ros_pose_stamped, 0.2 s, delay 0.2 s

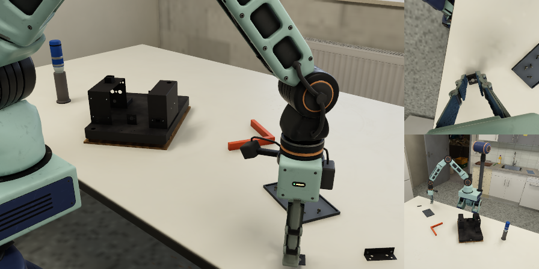R 317 -383 37, 0 0 -100, 86 51 0, 26. Base. Camera -203 -670 514, 66 62 -42, 69 -73 0
pose: {position: {x: 0.3172, y: -0.3825, z: 0.0375}, orientation: {x: 0.494, y: 0.869, z: 0.000, w: 0.002}}
gripper: {position: 0.0265}
base: {forward: 0.0000, left: 0.0000, turn_left: 0.000}

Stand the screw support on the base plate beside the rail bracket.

pose: {position: {x: 0.3405, y: -0.3447, z: 0.0682}, orientation: {x: 0.635, y: 0.772, z: 0.000, w: 0.003}}
gripper: {position: 0.0168}
base: {forward: 0.0000, left: 0.0002, turn_left: 0.000}
